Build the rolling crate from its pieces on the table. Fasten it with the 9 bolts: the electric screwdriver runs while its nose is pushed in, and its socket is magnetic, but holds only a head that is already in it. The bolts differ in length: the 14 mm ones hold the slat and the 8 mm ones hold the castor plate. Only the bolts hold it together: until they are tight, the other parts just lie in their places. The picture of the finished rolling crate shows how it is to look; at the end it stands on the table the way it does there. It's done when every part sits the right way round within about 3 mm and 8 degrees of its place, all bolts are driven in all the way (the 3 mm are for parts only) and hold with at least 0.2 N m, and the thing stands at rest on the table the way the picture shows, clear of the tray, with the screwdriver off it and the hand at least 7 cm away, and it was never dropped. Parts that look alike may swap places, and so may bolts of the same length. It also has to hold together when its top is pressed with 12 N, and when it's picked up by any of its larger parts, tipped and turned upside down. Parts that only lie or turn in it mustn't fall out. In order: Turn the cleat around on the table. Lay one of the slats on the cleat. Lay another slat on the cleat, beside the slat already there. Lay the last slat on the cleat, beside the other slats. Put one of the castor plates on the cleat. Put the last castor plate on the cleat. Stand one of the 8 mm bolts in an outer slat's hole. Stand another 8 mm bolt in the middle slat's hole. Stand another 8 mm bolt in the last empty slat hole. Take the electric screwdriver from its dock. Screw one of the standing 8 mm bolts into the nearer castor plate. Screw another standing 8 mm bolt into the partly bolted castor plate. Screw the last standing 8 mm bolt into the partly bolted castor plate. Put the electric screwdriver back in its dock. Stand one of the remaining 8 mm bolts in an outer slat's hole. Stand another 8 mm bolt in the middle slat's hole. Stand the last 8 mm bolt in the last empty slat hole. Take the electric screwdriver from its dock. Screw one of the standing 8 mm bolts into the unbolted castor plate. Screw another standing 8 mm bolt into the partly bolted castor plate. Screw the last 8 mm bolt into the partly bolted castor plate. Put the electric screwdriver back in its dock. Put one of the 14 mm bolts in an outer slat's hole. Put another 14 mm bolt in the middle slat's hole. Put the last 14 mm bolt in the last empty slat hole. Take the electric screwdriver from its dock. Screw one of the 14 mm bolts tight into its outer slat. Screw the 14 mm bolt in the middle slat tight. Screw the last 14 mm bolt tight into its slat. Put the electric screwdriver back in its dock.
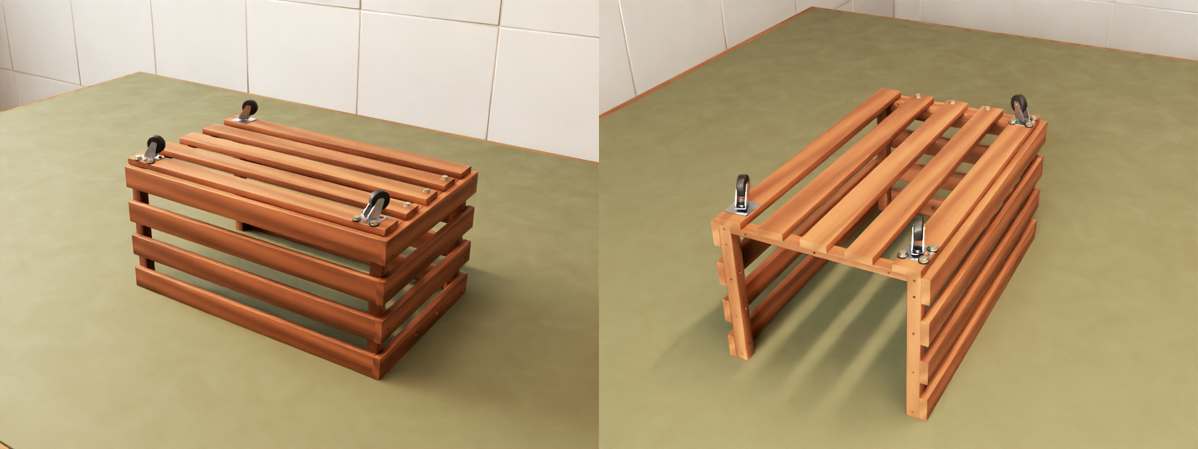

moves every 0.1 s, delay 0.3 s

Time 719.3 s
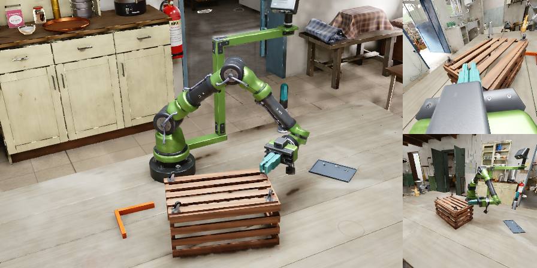C527 R538703576440506420420501560006e520643630

R499504500
hold
R500502500
hold
hold
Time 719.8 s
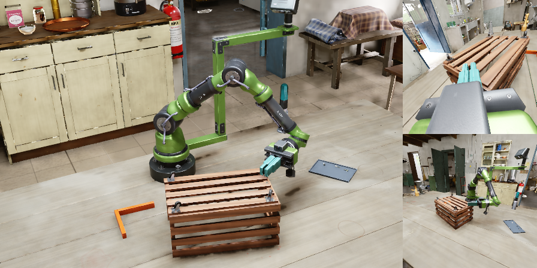C527 R538705575440506420420501560006e521644629

hold
hold
hold
hold
hold
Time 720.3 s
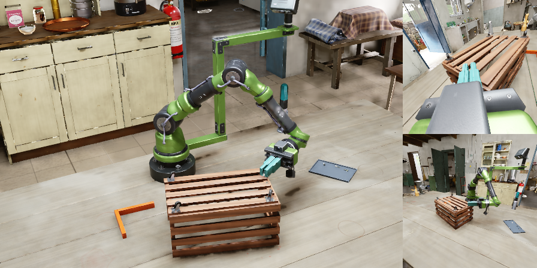C527 R538705575440506420420501560006e521644629

R500500500500500500514
R500500500500500500506
hold
hold
hold
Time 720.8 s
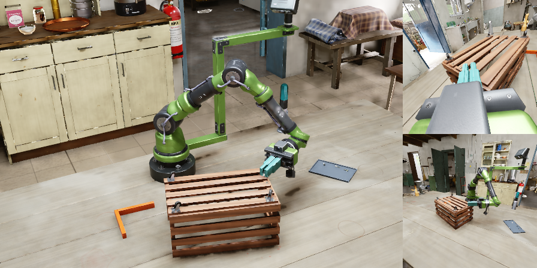C527 R538705575440506420420501560006e521644629

hold
hold
hold
hold
hold
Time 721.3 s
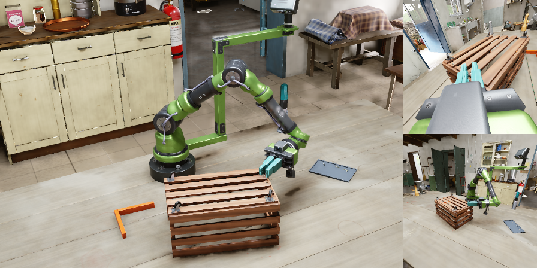C527 R538705575440506420420501560012e521644629

hold
hold
hold
hold
hold
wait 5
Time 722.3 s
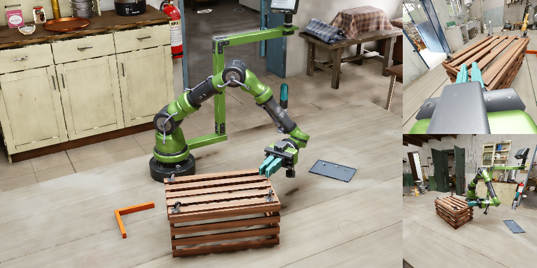C527 R538705575440506420420501560012e521644629

hold
hold
hold
hold
hold
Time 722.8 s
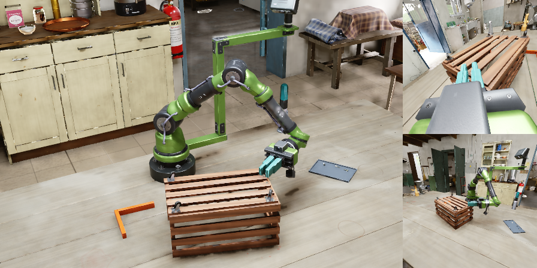C527 R538705575440506420420501560012e521644629

hold
hold
hold
hold
hold
hold
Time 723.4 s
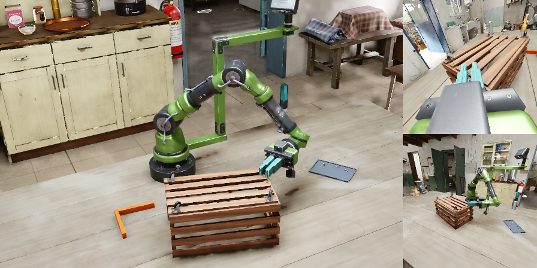C527 R538705575440506420420501560012e521644629

hold
hold
hold
hold
hold
hold
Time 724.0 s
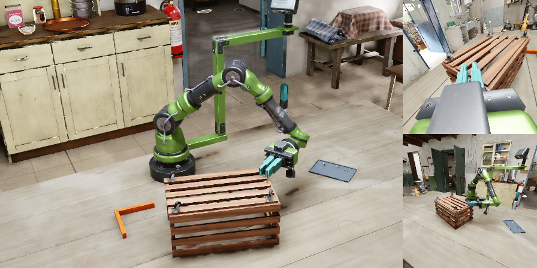C527 R538705575440506420420501560012e521644629

hold
hold
hold
hold
hold
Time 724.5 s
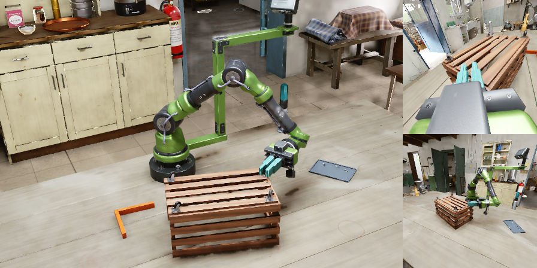C527 R538705575440506420420501560012e521644629

hold
R500498499
R500494499
R500489499
R500487500
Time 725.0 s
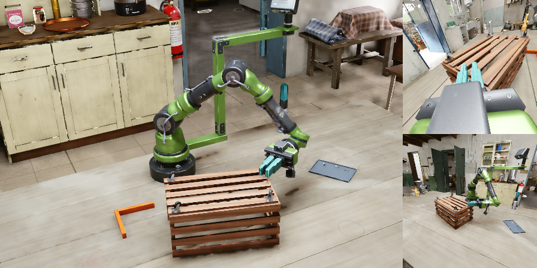C527 R538705575440506420420501560012e521644629

R500486500501500500500
R502487503505499503500
R505490506510498506500
R508494511516496510500
R512499517523494514500
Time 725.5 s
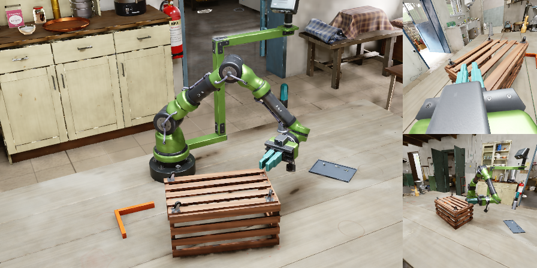C527 R539698576440508420420497560012e518640632

R515503521527492517500e494493503
R517505523529490518500
R517507524530489519504
R518506527530487518500
R517505529529486518507
